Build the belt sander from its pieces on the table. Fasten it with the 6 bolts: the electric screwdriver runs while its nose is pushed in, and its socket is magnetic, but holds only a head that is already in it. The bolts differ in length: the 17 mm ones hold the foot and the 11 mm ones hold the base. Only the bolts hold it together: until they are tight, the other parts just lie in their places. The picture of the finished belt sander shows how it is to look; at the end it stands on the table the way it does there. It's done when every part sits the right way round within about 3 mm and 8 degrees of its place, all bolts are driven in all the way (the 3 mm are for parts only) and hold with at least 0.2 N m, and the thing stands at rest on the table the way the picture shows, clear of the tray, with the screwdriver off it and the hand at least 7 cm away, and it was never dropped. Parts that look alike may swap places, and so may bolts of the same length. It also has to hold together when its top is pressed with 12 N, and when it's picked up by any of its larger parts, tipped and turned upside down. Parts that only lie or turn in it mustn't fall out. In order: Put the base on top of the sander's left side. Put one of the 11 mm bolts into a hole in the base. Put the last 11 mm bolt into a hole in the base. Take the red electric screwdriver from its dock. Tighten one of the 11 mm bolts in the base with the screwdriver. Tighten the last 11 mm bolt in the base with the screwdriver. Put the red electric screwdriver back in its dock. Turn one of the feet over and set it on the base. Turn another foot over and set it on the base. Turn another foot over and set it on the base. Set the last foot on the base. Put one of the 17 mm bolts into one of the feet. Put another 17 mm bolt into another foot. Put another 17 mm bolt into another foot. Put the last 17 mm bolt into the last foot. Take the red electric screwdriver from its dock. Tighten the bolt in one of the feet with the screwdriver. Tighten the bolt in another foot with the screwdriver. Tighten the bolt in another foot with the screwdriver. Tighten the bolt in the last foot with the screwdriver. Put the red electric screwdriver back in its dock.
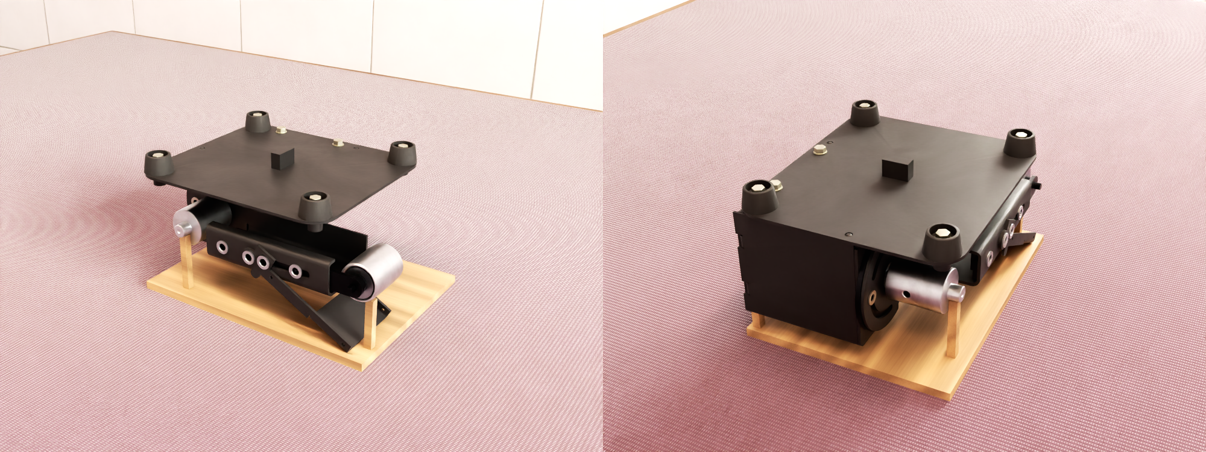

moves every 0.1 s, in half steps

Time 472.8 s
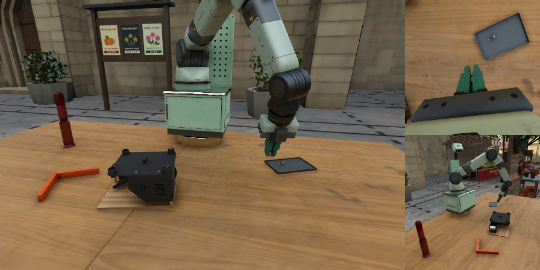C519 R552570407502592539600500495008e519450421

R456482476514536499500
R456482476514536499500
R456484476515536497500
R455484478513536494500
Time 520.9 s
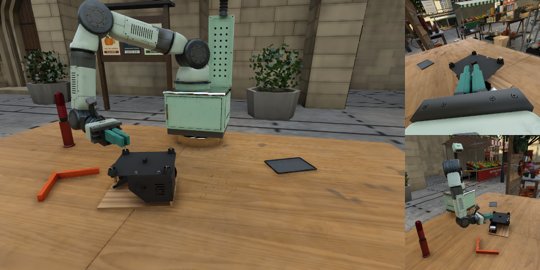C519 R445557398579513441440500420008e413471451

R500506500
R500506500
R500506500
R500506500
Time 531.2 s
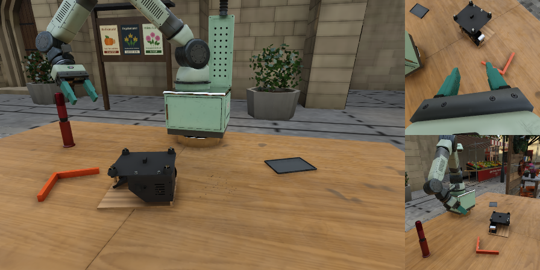C519 R401533435552578464444500417060e430432464

R420480569522498533500
R422484569521498530500
R418486570521498530500
R416490572519498528500
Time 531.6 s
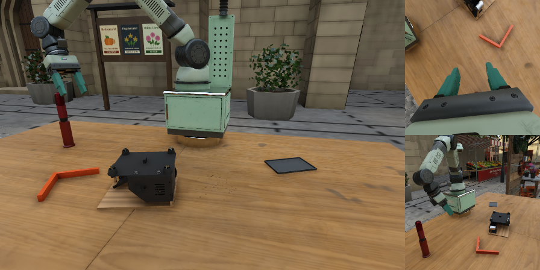C519 R384529449533592478445500417060e432430466

R416494572519498528500
R415498574519498528500
R418498570517498528500
R423498567516498525500
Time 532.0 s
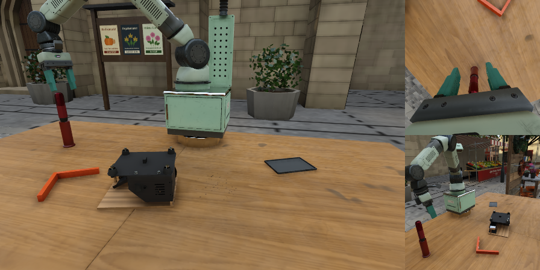C519 R367528464515598490446500416060e430431467

R432498561516498523500
R444496551513498519500
R461496534508498514500
R476498520504500509500
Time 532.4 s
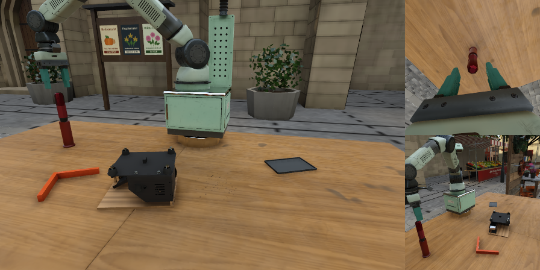C519 R355527474502600499447500415060e427433469

R488500508503500505500
hold
hold
hold
hold
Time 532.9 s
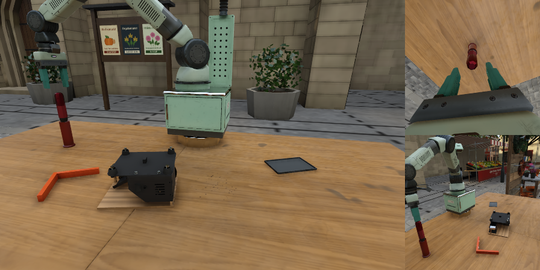C519 R354527475500600500447500415060e427434468

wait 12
R500504500500500500488
R500512500
R500526500500502500500
R500542500
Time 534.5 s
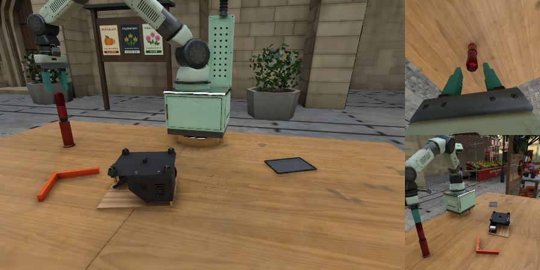C519 R354530475500600500447500415048e426435468

R500558500
R500570502500502500500
R500568502
R500558502
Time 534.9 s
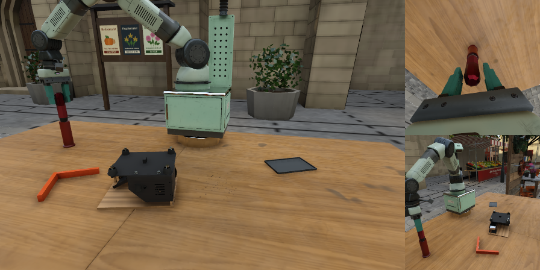C519 R354543476500600500446500416048e422440467

R500540500
R500524498
R500512498
hold
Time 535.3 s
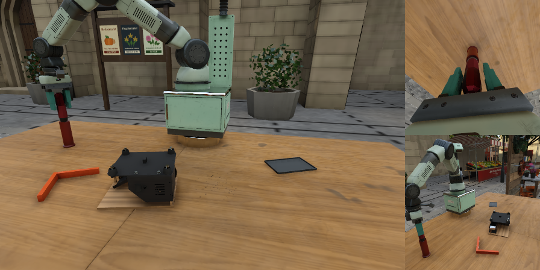C519 R354549475500600500446500416048e420443467

hold
R500500500500500500460
R500500500500500500460
R500500500500500500460
R500500500500500500460
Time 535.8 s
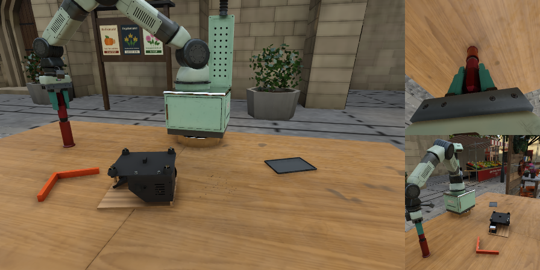C519 R354549475500600500446500416031e420443467

R500500500500500500469
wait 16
R500496500
R500492500
R500480500
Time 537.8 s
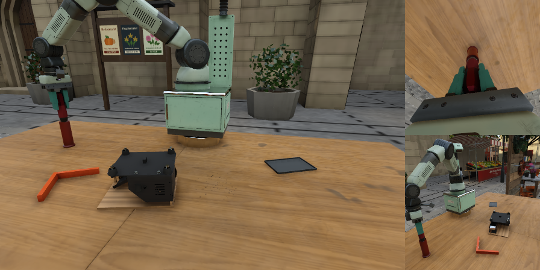C519 R354549475500600500446500416030e420443467

R500470498
R498454498
R498442498
R498430502
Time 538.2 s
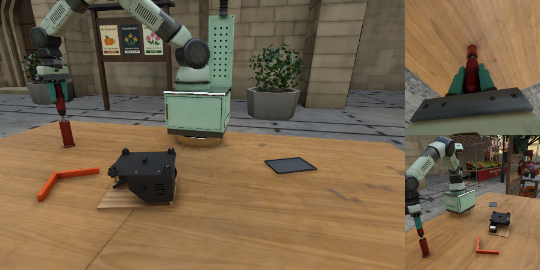C519 R354539475500600500446500416030e423439467

R500426502
R500416502
R501410496
R516418481
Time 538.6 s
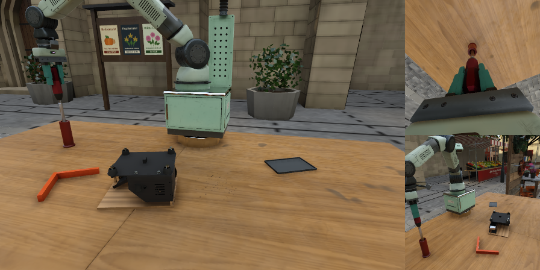C519 R354522475500600500446500416030e428432469

R535436462
R554460439
R564480426
R572494420
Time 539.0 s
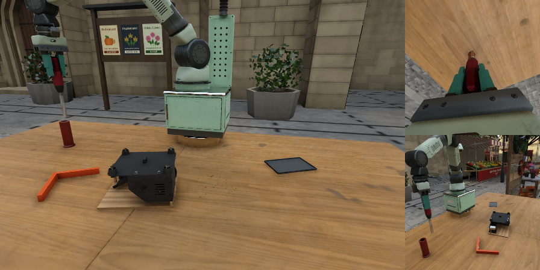C519 R365515462500600500446500416030e439425465

R571500424
R573500424
R573500426
R573500424
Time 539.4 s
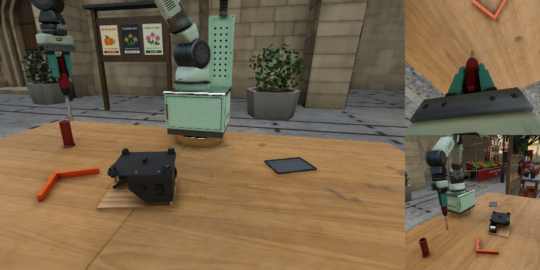C519 R380515447500600500446500416030e450420461

R573502422
R573502422
R571502422
R571500422
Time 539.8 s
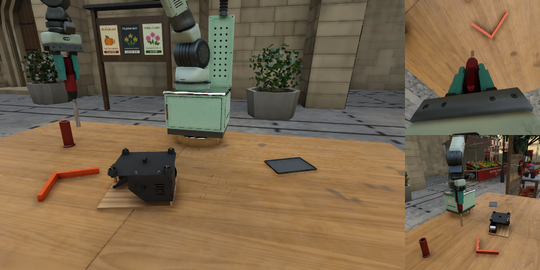C519 R395516430500600500446500416030e460417458

R571500424
R573502426
R575504424
R575504422
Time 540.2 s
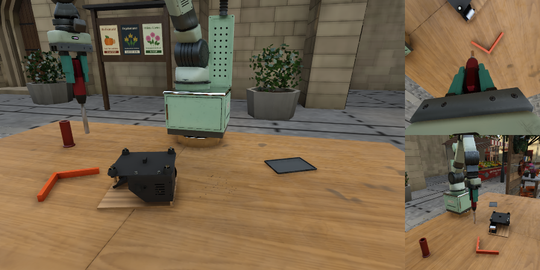C519 R411517415500600500446500416030e468416454

R573502424
R573500422
R569500425
R569502421
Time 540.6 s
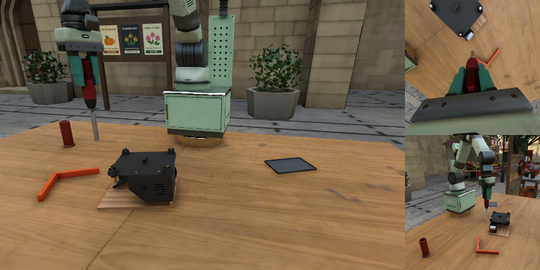C519 R425518399500600500446500416030e474417450

R572504420
R569504421
R571504422
R566504429
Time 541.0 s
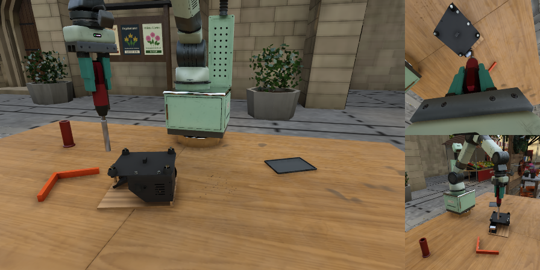C519 R440519383500600500446500416030e480420443

R558504437
R542502457
R527500472
R515498486
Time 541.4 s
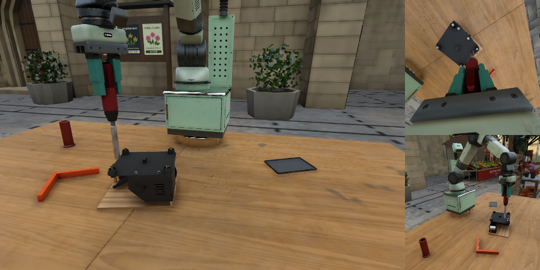C519 R448519375500600500446500416030e484423438

hold
hold
hold
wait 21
R498498498
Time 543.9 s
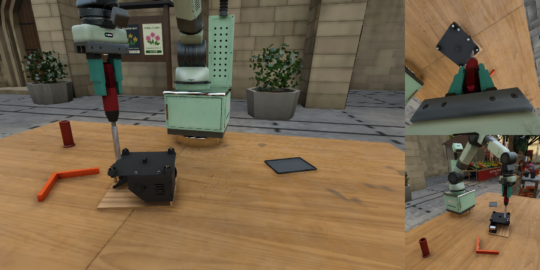C519 R449520375500600500446500416030e484423438

R495498493
R492498486
R491498480
R491498480
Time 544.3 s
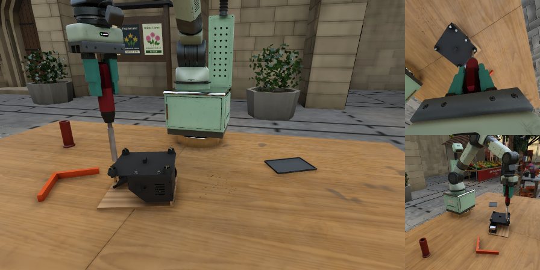C519 R447520372500600500446500416030e484425436

R492498486
R495500493
R497502495
R498506498
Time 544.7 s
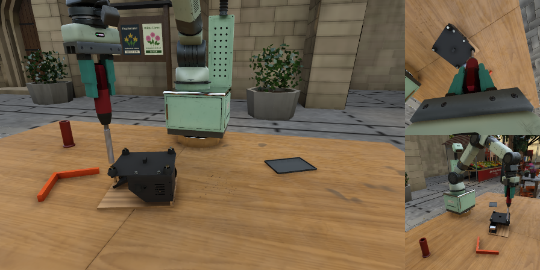C519 R446520370500600500446500416030e483427434

R500508500
R500508500
R500506498
R498504500
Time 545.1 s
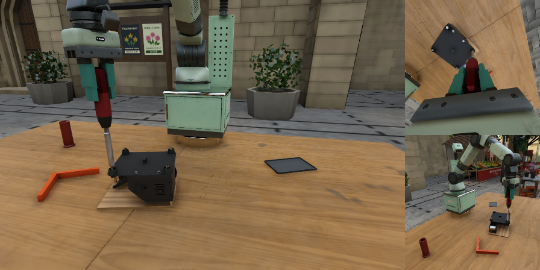C519 R446522370500600500446500416030e483427434

R498502500
R496500499
R498498500
hold
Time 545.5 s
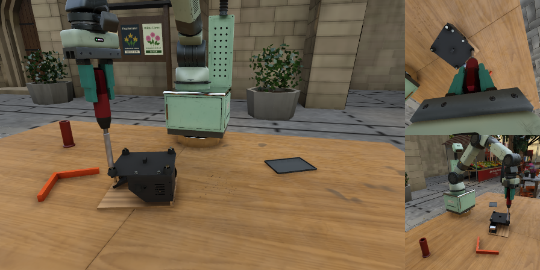C519 R446522370500600500446500416030e482428433

hold
hold
hold
hold
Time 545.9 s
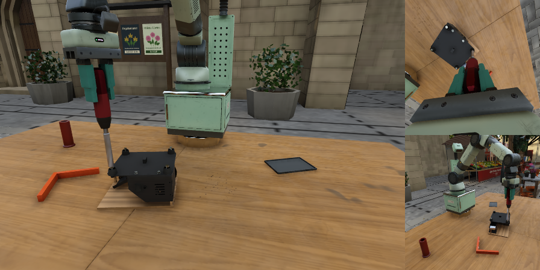C519 R446522370500600500446500416030e482428433

R500502500
R500508500
R500512500
R500512500
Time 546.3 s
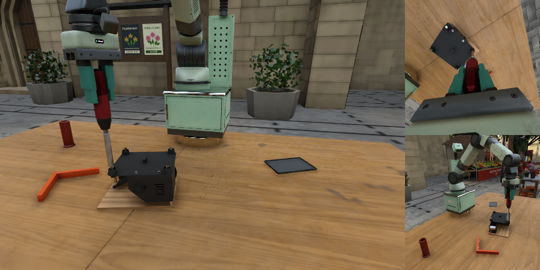C519 R446523370500600500446500416030e482428433

hold
hold
R500510500
hold
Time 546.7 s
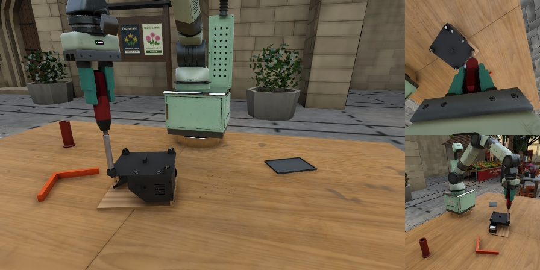C519 R445524370500600499446500416030e482428433

hold
R502508502
R500510502502502500500
hold
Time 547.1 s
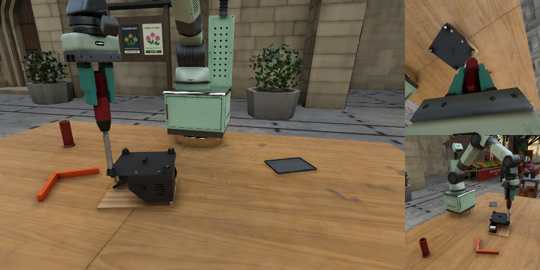C519 R445524370500600499446499416030e482428433

R502510502
hold
R502510500
hold
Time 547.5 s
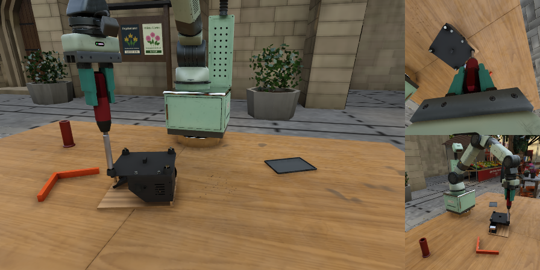C519 R445524370500600499445499416030e482428433

hold
hold
hold
hold
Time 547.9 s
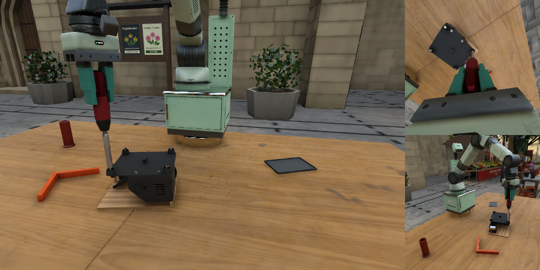C519 R445524370500600499445499416030e482428433

R500500500500500500500
hold
hold
hold
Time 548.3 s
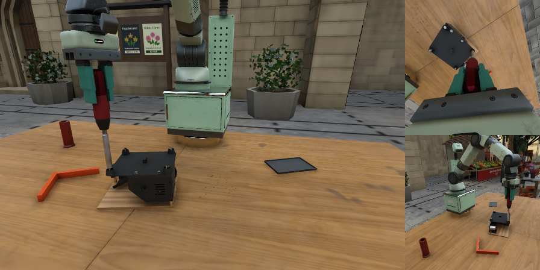C519 R445523370500600499445499416030e483428433

R500504500
hold
hold
hold
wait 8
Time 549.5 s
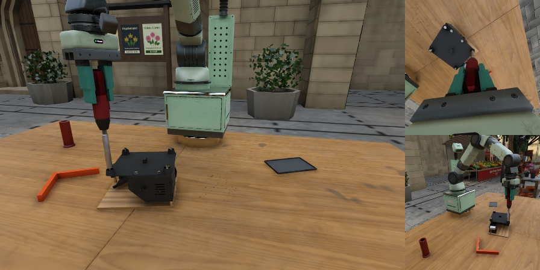C519 R445523369500600499445499416030e482428433

hold
hold
hold
hold
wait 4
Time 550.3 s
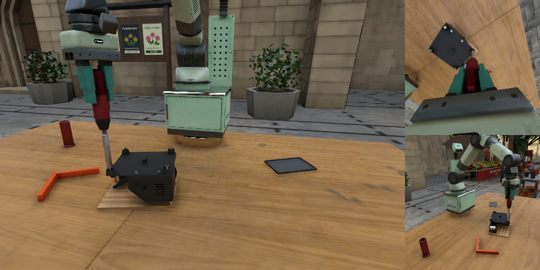C519 R445523369500600499445499416030e482428433

hold
hold
hold
hold
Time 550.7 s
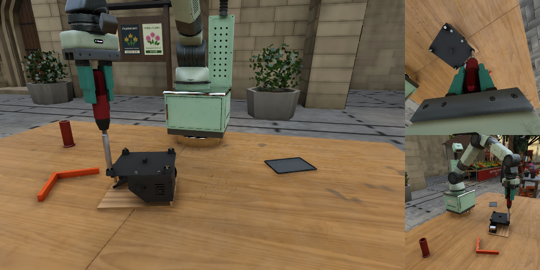C519 R445523369500600499445499416030e482428433

hold
hold
hold
hold
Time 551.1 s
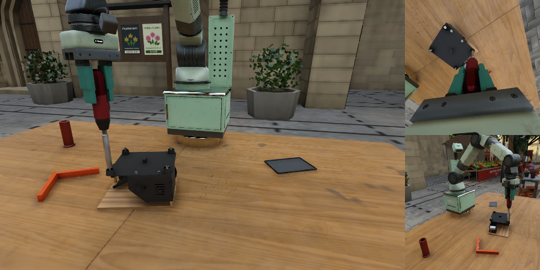C519 R445523369500600499445499416030e482428433

hold
hold
hold
hold
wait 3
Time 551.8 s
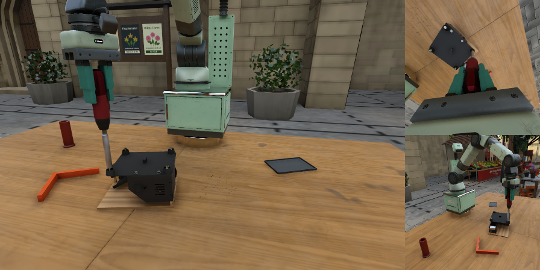C519 R445523369500600499445499416030e482428433

hold
hold
hold
hold
hold
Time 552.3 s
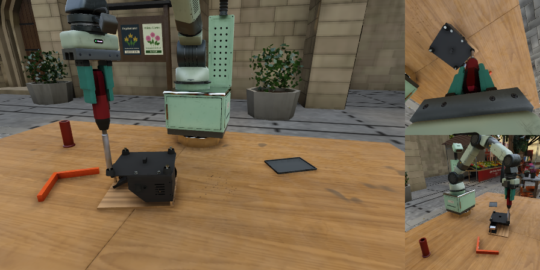C519 R445523369500600499445499416030e482428433

hold
hold
hold
hold
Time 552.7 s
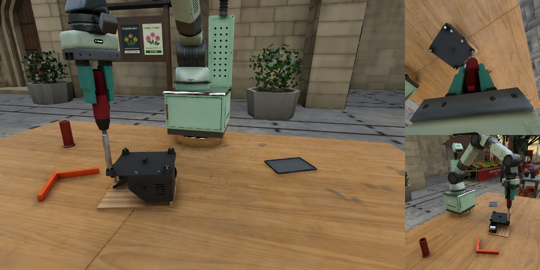C519 R445523369500600499445499416030e482428433

hold
hold
hold
hold
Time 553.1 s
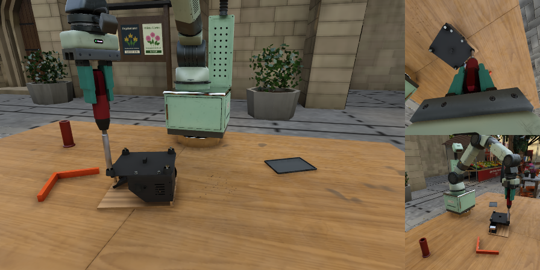C519 R445523369500600499445499416030e482428433

hold
hold
hold
hold
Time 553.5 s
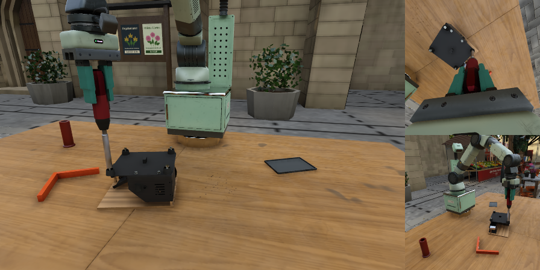C519 R445523369500600499445499416030e482428433

hold
hold
hold
hold
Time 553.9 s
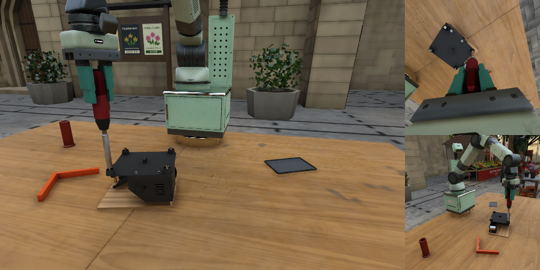C519 R445523369500600499445499416030e482428433

hold
hold
hold
hold
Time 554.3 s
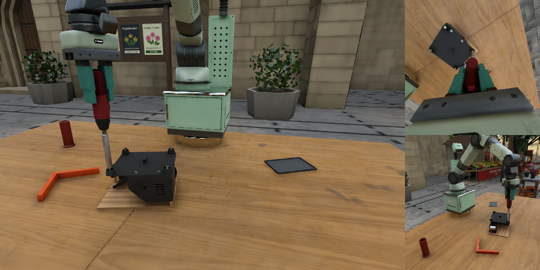C519 R445523369500600499445499416030e482428433

hold
hold
hold
hold
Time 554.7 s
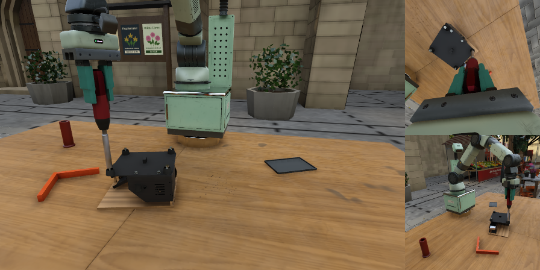C519 R445523369500600499445499416030e482428433

hold
hold
hold
hold
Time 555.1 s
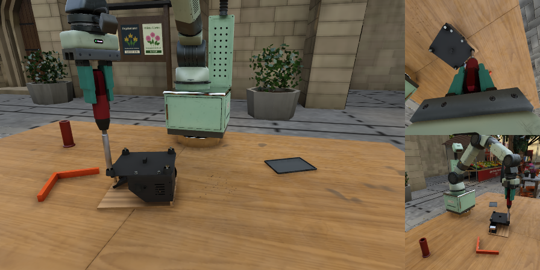C519 R445523369500600499445499416030e482428433

hold
hold
hold
hold
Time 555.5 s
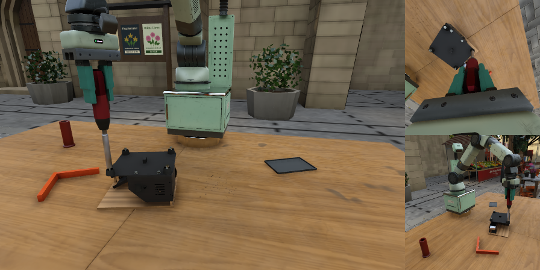C519 R445523369500600499445499416030e482428433

hold
hold
hold
hold
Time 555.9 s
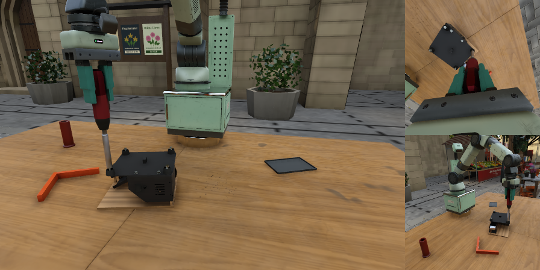C519 R445523369500600499445499416030e482428433

hold
hold
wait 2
R500500502
R500498502
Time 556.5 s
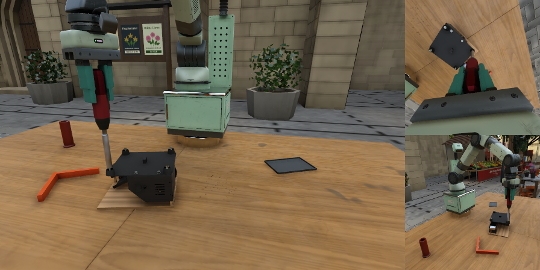C519 R445523370500600499445499416030e482428433

R500498502
R500496500
R500494500
hold
R502494500
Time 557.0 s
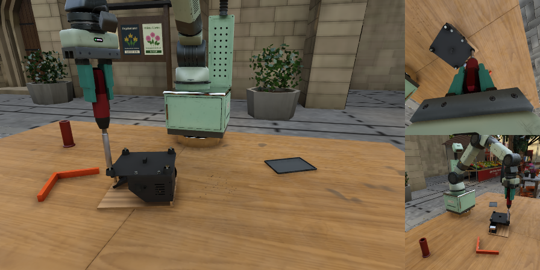C519 R445522370500600500445500416030e482428433

R504496503
hold
R502498502
R504498501
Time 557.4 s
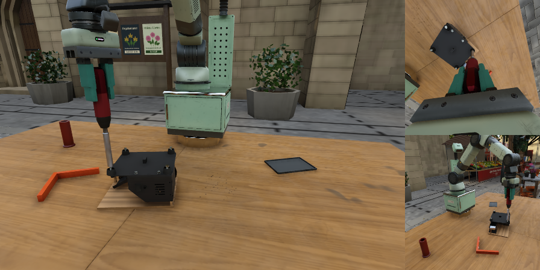C519 R445522370500600499445499416030e483427434

hold
hold
hold
hold
hold
